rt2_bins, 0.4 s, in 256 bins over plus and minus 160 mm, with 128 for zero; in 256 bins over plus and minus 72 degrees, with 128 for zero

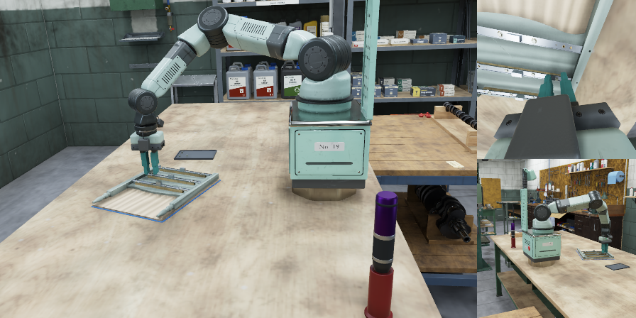R 542 -37 804, 0 -1 -100, 100 1 0, 19. Camera 81 1213 1284, 13 -93 -33, -99 -12 -5

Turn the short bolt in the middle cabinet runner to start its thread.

0 128 127 128 129 128 193 205
